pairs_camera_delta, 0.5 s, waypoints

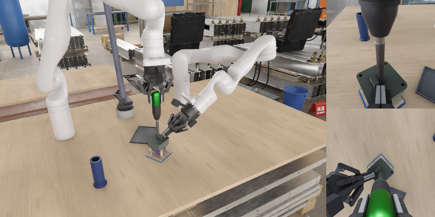R -27 -41 899, 4 91 41, -98 11 -16, 32. L 19 95 981, -75 66 -5, -39 -38 84, 0. Camera 605, -3 -90 -43

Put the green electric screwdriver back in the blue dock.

R: position x=+0 y=+3 z=+2 rotation rx=+0.1 ry=+0.3 rz=-0.5 grip=-32 | L: position x=+0 y=+1 z=+2 rotation rx=+0.2 ry=+0.1 rz=-0.1
